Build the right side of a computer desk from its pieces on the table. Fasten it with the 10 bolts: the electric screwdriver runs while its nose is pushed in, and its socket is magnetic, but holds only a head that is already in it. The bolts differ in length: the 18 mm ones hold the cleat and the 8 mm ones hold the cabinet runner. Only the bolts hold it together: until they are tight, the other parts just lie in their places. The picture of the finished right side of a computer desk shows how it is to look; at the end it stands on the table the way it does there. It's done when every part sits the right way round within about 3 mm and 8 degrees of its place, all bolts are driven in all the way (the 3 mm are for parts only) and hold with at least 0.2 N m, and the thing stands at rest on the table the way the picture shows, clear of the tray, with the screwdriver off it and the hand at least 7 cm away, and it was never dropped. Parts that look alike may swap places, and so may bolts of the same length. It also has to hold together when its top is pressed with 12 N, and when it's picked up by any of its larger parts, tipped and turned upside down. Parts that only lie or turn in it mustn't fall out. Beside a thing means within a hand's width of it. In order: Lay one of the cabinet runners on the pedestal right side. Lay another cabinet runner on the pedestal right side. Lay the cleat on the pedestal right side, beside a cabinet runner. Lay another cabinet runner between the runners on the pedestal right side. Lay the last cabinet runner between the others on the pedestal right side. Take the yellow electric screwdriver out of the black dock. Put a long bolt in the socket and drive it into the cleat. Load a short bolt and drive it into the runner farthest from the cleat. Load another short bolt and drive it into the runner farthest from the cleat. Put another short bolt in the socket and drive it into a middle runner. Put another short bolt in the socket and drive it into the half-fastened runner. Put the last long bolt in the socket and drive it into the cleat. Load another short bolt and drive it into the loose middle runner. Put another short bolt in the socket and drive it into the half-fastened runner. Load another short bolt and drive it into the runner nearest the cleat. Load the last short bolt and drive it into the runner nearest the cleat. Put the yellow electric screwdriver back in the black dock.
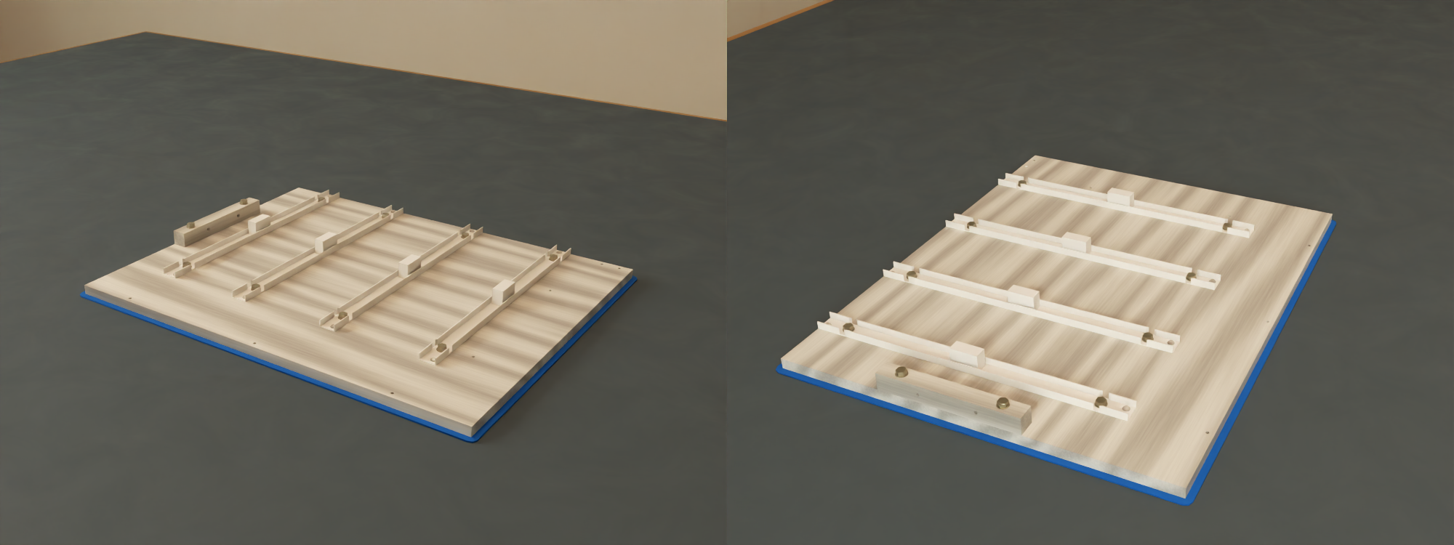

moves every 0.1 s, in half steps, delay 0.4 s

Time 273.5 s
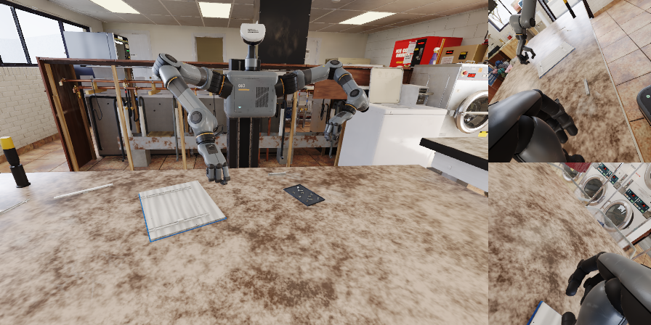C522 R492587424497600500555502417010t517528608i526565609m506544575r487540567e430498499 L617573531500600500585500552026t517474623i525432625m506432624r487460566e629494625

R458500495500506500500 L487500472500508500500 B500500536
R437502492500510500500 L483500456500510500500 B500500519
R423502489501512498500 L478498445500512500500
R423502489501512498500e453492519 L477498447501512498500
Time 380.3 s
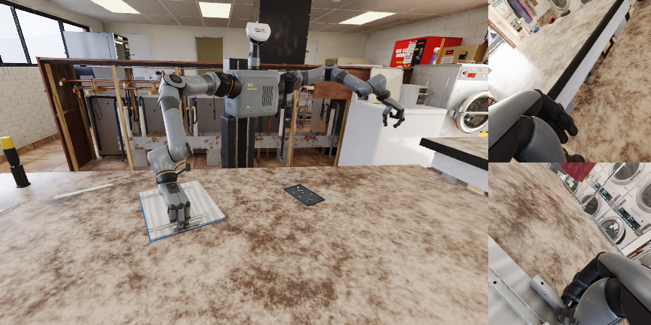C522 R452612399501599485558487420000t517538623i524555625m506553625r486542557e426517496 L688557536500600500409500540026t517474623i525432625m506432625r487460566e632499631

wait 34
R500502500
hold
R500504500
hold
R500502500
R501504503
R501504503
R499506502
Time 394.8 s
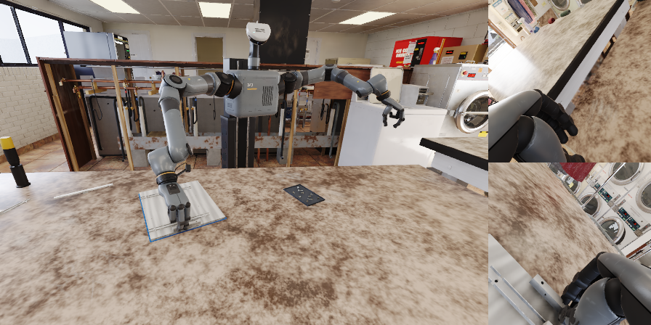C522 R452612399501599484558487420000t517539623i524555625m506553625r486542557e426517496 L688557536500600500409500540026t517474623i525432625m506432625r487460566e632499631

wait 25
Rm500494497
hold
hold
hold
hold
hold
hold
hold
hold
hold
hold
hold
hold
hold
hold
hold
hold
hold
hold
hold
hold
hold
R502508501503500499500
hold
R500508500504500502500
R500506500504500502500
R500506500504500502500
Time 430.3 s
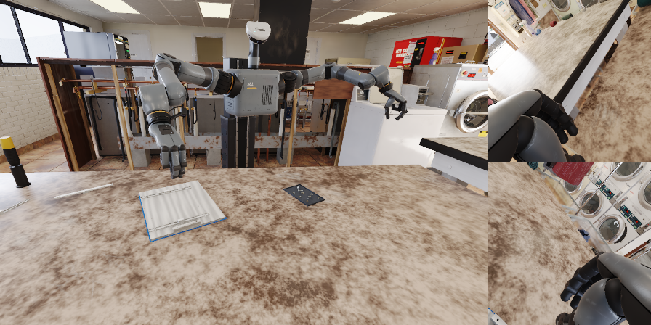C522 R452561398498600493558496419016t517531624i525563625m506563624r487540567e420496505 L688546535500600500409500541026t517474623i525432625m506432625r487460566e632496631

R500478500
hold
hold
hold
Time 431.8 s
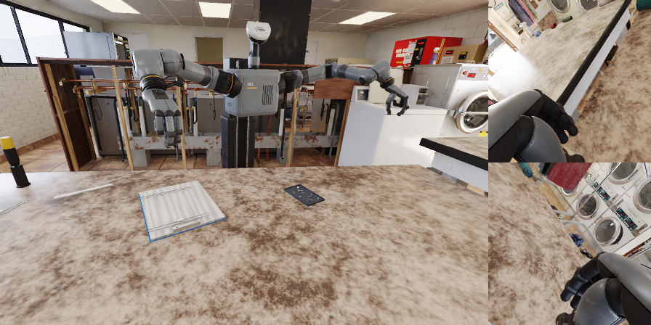C522 R449543400497600494557496418016t517531624i525563625m506563624r487540567e418493507 L687542533500600500409500542026t517474623i525432625m506432625r487460566e632496630

R465500517501506498500 L484500470 B500500454
R467500517 L483500472498504499500 B500500448
R466500519500504500500 L480500473498506499500 B500500443
R468500520500506500500 L477498473500506500500 B500500438
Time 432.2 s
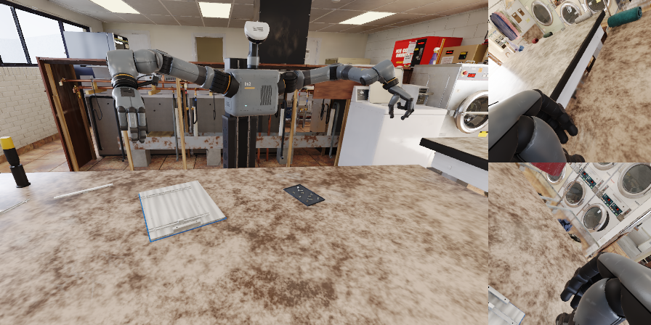C522 R421543409496600493545496411016t517531624i525563625m506563624r487540567e408492519 L676542508500600500416500554026t517474623i525432625m506432625r487460566e636498614

R470500521500506500500 L478498476500506500500 B500500433
R474500521500504500500 L481500480500504500500 B500500429
R480500519500504500500 L480500481500504500500e495498482 B500500426
R482498518500504500500 L482498487 B500500423
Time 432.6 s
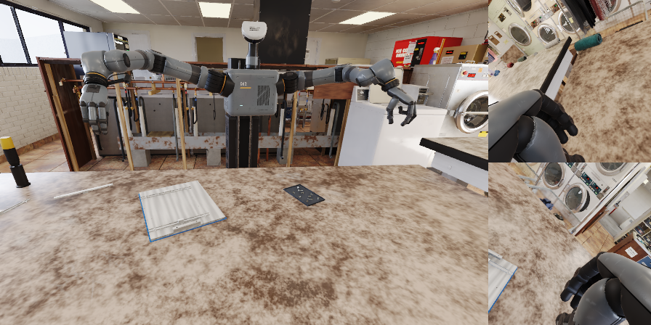C522 R379543434495600494523496403016t517531624i525563625m506563624r487540567e392492546 L650542471500600500431500572026t517474623i525432625m506432625r487460566e636500581

R485498517 L483498489500502500500 B500500420
R487500518500502500500 L484500492500504500500 B500500418
R490500515500504500500 L487500494 B500500416
R495500511 L491500496 B500500415
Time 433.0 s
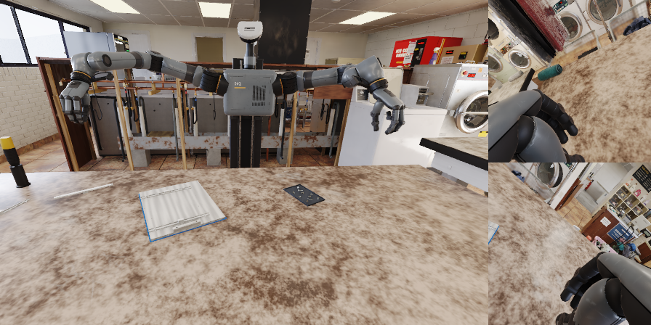C522 R342543472494600496498496400016t517531624i525563625m506563624r487540567e383491576 L612542439500600500451500587026t517474623i525432625m506432625r487460566e626500549

R498498508 L492500498 B500500416
B500500417
L502498501 B500500417
R501500498 L506498501 B500500418
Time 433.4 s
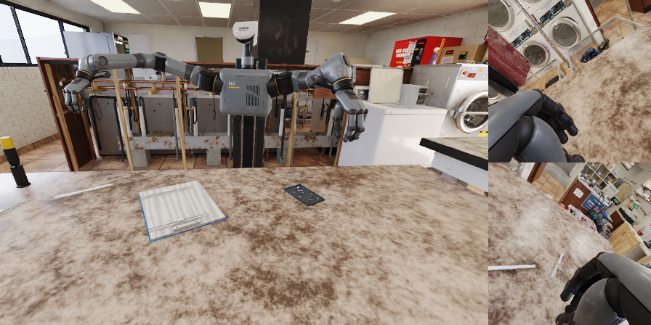C522 R313543521493600497471496404016t517531624i525563625m506563624r487540567e381491610 L565542417500600500476500597026t517474623i525432625m506432625r487460566e608501518

R501500494 L508500502 B500500421
R502500487500498500500 L511500501 B500500424
R503498484 L516500499500498500500 B500500427
R503498479500498500500 L521500499500496500500 B500500431
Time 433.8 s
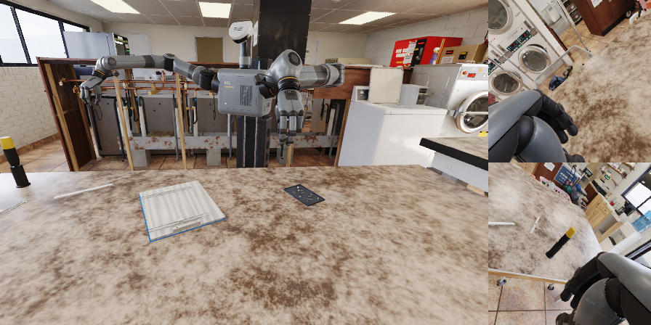C522 R299543572493600499448496415016t517531624i525563625m506563624r487540567e388491642 L517542408500600500501500600026t517474623i525432625m506432625r487460566e584501496

R501498476500496500500 L522500500 B500500435
R498498472502496501500 L524500496500496500500 B500500440
R496500471502496501500 L528500493500496500500 B500500445
R496500467500496500500 L530500492500496500500 B500500451
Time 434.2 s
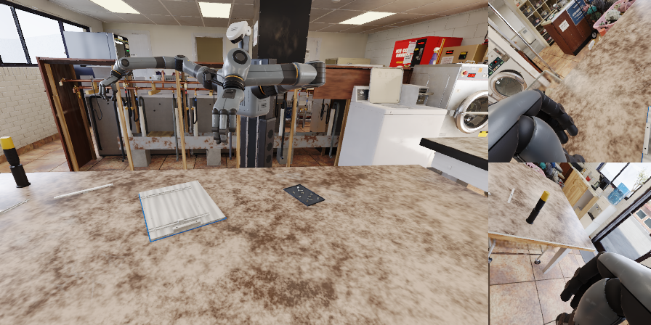C522 R298543616493600501431496428016t517531624i525563625m506563624r487540567e399491666 L477542410501600500522500597026t517474623i525432625m506432625r487460566e560500482

R495498464500496500500 L533500492500496500500 B500500457
R493498463500494500500 L534500490500494500500 B500500463
R492500463500494500500 L535500488500494500500 B500500469
R491500460500494500500 L536500486500494500500 B500500476
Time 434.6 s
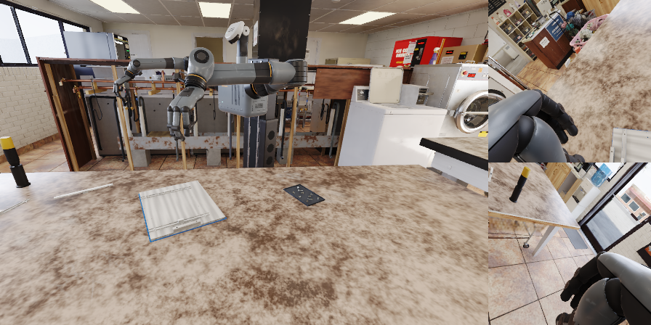C522 R302543646493600502422496438016t517531624i525563625m506563624r487540567e409492681 L450542416501600500536500593026t517474623i525432625m506432625r487460566e543499476

R491498460500494500500 L536500486500494500500 B500500483
R490498457500494500500e484496483 L538500485500494500500 B500500489
R490498457499494502500 L538500485502494501500
R491498460499494502500 L536500486502494501500 B506500500
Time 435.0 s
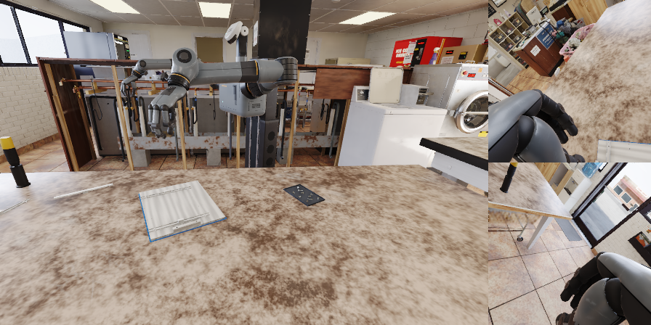C522 R305543658494600502418496442016t517531624i525563625m506563624r487540567e413492688 L439542420501600499541500591026t517474623i525432625m506432625r487460566e536498474

R492502470 L529500490500496500500 B518500501
R491504478 L512504493 B530500500
R487508485501498498500 L497508492 B540500500
B549500500
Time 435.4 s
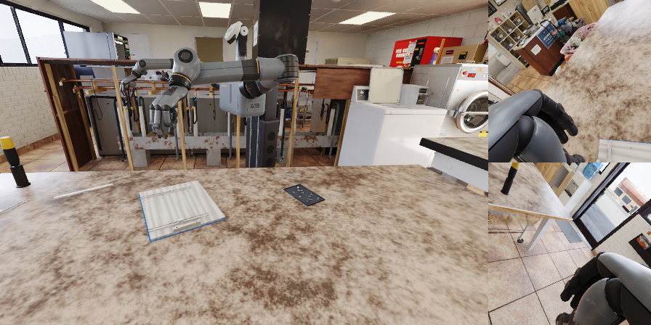C522 R304543654493600502420496441016t517531624i525563625m506563624r487540567e412492687 L443542419500600500540500592026t517474623i525432625m506432625r487460566e537497475

B557500500
B562500499
R499500502 B563500499
B563500499
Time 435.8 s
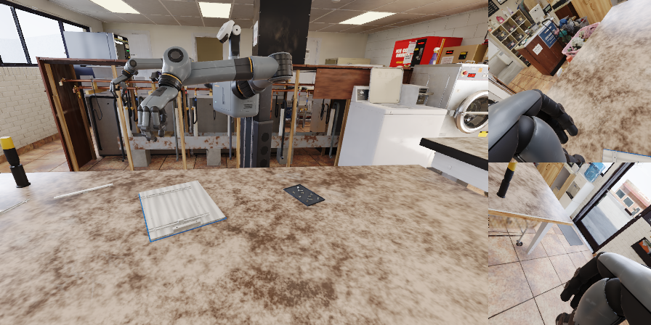C522 R288543640493600502421496439016t517531624i525563625m506563624r487540567e395492676 L431542408500600500538500592026t517474623i525432625m506432625r487460566e525495467

R500500500 B561500500
B555500500
B547500500
B538500500
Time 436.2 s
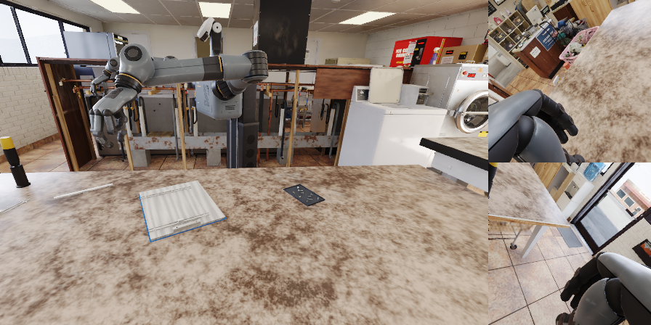C522 R264543627494600502421496439016t517531624i525563625m506563624r487540567e371492662 L407542394500600500539500592026t517474623i525432625m506432625r487460566e501495452

B527500500
B515500500
B505500501
R506496496 L513496502499498502500 B500500507
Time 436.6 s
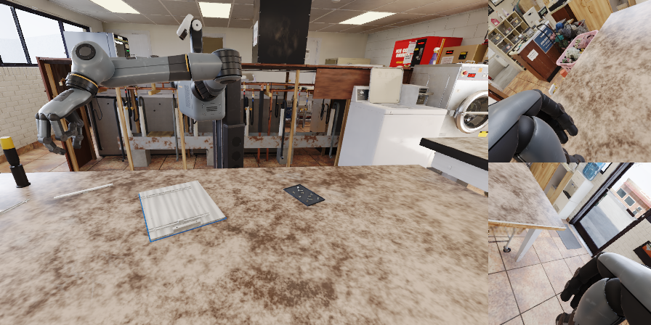C522 R245544615494600502421496439016t517531624i525563625m506563624r487540567e353492651 L388543382501600500539500592026t517474623i525432625m506432625r487460566e483495441

R501496480499498502500 L526496497499496502500 B499500516
R491498458500494500500 L539500488500494500500 B499500526
R488500443502492501500 L546504482500492500500 B500500534
R489500439502492501500 L549504482500492500500 B500500542
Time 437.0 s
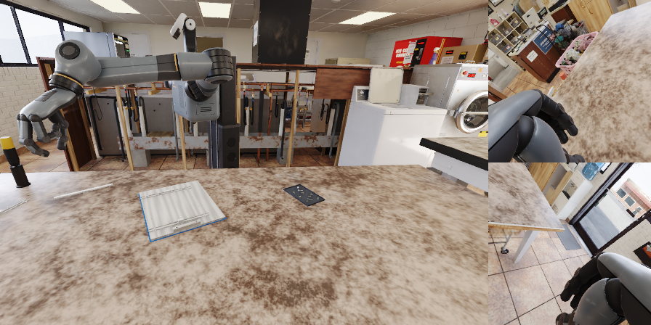C522 R242543612494600502421496439016t517531624i525563625m506563624r487540567e349492648 L387542380500600500538500593026t517474623i525432625m506432625r487460566e481495440

R495498446500492500500 L548500488500494500500 B500500548
R499498455500494500500 L545498495500494500500 B500500554
R501498461500494500500 L540498500500494500500 B500500560
R502500459500494500500 L538500499502494501500 B500500566
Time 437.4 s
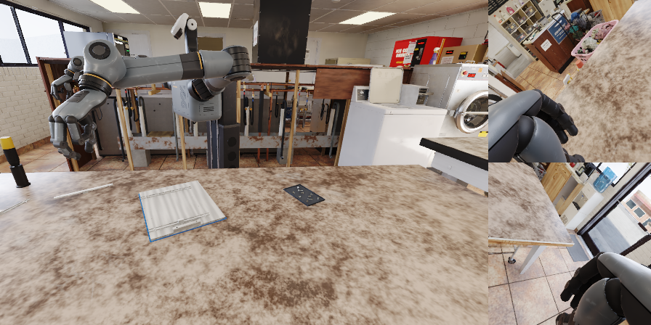C522 R237543581493600501431496428016t517531624i525563625m506563624r487540567e338493634 L415542373500600499523501597026t517474623i525432625m506432625r487460566e498493447

R504500460500496500500 L537500498502494501500 B500500571
R507498463500496500500 L533500501500496500500 B500500575
R508498470499496502500 L529500505500496500500 B500500578
R508498479499496502500e498494486 L523500507 B500500580
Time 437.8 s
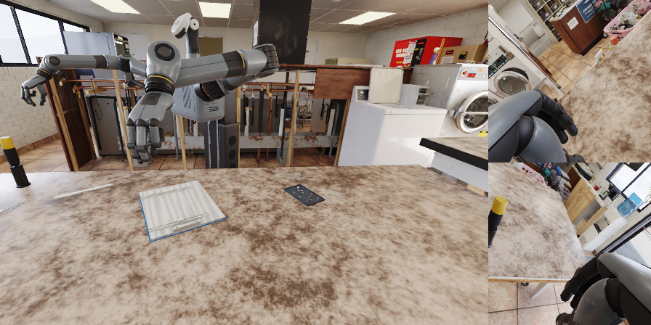C522 R239543534494600499449496414016t517531624i525563625m506563624r487540567e325494607 L459542372500600500501500600026t517474623i525432625m506432625r487460566e522490463

R508500484 L519500507500498500500 B500500582
R506500487500498500500 L513500506 B500500582
R503500495 B500500582
L500498500 B500500580
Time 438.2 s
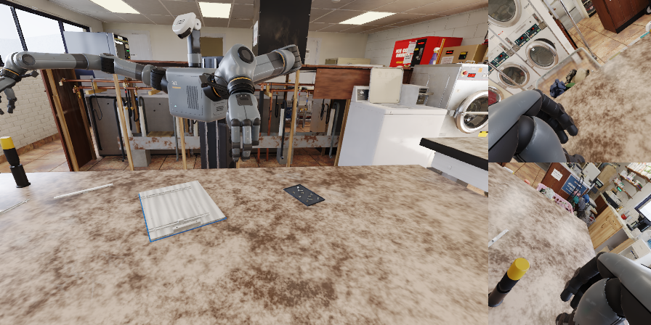C522 R255543480494600498474496404016t517531624i525563625m506563624r487540567e318494574 L509542382500600500474500597026t517474623i525432625m506432625r487460566e545488487

R497498505 L496498498 B500500577
R492500512500502500500 L489498495 B500500574
R486500515500504500500 L485500490500502500500 B500500569
R482500518 L482500487500504500500 B500500564
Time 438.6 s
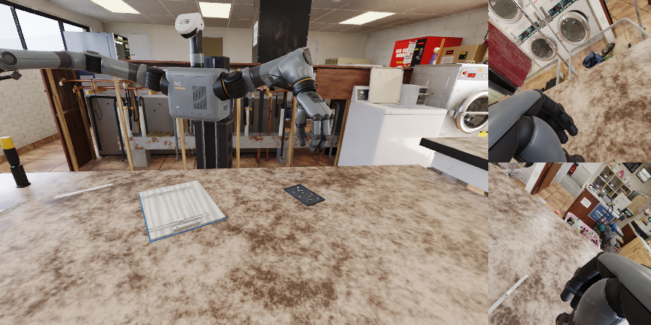C522 R279543438494600496496496400016t517531624i525563625m506563624r487540567e318494548 L549542401500600500454500589026t517474623i525432625m506432625r487460566e557488508

R479500521500504500500 L479498483501504498500 B500500559
R473500523500504500500 L477498478501504498500 B500500553
R468500525500506500500 L476500475500506500500 B500500546
R465500525500506500500 L474500472498506499500 B500500538
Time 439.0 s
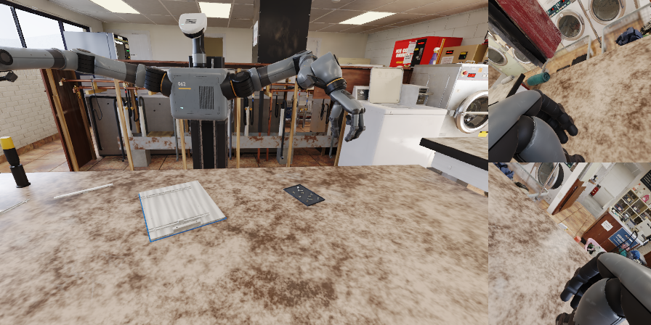C522 R311543404495600495519496402016t517531624i525563625m506563624r487540567e327494516 L583542428500600500434500576026t517474623i525432625m506432625r487460566e569489538

R459500529500506500500 L469498467498506499500 B500500530
R457500530500506500500 L468498465500506500500 B500500521
R454500531500508500500 L467498462500508500500 B500500513
R454502531500508500500 L466498461500508500500
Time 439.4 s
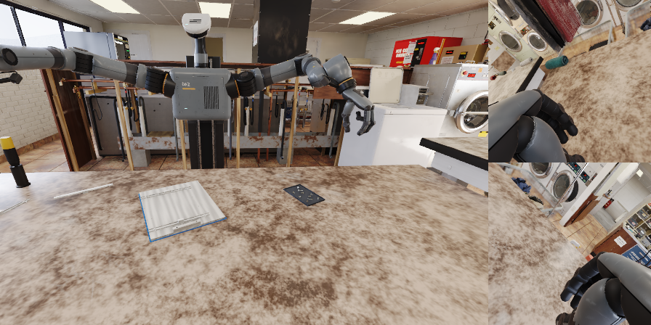C522 R328543391495600495528496404016t517531624i525563625m506563624r487540567e331493505 L596542442500600500427500569026t517474623i525432625m506432625r487460566e572491550

R459502529500506500500 L470500465500506500500
R469500523500506500500 L476500473500506500500
R482498514 L486500484
R492498507 L495500493
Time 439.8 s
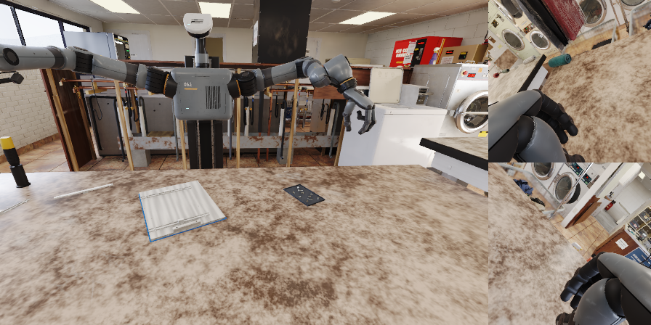C522 R327543392495600495528496404016t517531624i525563625m506563624r487540567e332493504 L596542442500600500427500569026t517474623i525432625m506432625r487460566e574494551

hold
R500500500
hold
hold
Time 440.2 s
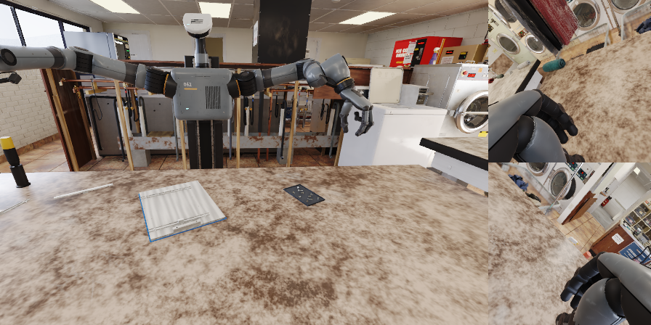C522 R322543395495600495525496403016t517531624i525563625m506563624r487540567e331493508 L592542437500600500429500571026t517474623i525432625m506432625r487460566e574496547

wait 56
Rt500495501i501507502m500496497
Rt500481502i502521503m500485484
Rt500466500i503534500m500481467
Rt500465498i503533497m500487459
Rt500474496i502521496m500497470
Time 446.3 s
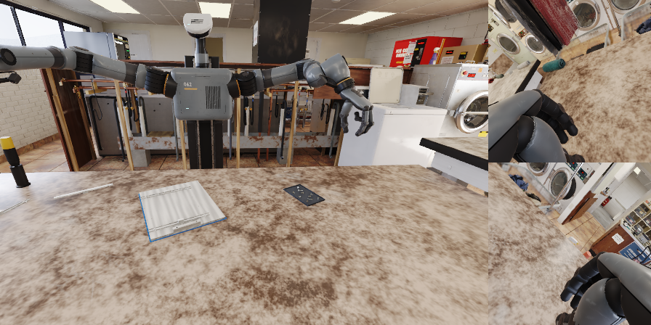C522 R322543395495600495525496403016t517531624i525563625m506563624r487540567e331493508 L592542437500600500429500571026t517474623i525432625m506432625r487460566e574496547

Rm500501485
hold
hold
hold
